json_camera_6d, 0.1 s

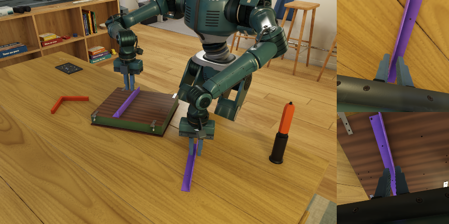R -163 -106 1197, 0 85 53, 96 15 -23, 11. L 92 134 959, 0 85 53, -98 -10 16, 16. Base. Camera 661, 0 -85 -52
{"right": {"position": [-0.163, -0.106, 1.197], "rotation": [0.274, -0.504, 0.819, 0.962, 0.146, -0.232], "gripper": 0.011}, "left": {"position": [0.092, 0.134, 0.959], "rotation": [-0.185, 0.522, -0.832, -0.983, -0.099, 0.156], "gripper": 0.016}, "base": [0.000, 0.000, 0.000]}

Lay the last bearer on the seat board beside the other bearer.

{"right": {"position": [-0.163, -0.106, 1.197], "rotation": [0.275, -0.505, 0.818, 0.961, 0.145, -0.233], "gripper": 0.011}, "left": {"position": [0.089, 0.149, 0.956], "rotation": [-0.185, 0.520, -0.834, -0.983, -0.100, 0.156], "gripper": 0.016}, "base": [0.000, 0.000, 0.000]}
